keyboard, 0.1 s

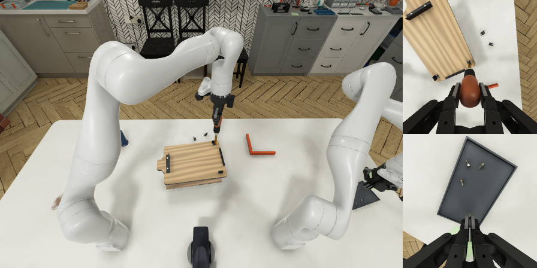R 753 776 342, 0 100 0, -68 0 74, 2. L 70 549 537, 0 100 1, 28 -1 96, 34. Camera 1581, 0 77 63, 100 0 0

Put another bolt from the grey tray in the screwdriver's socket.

R> x2 L> x34
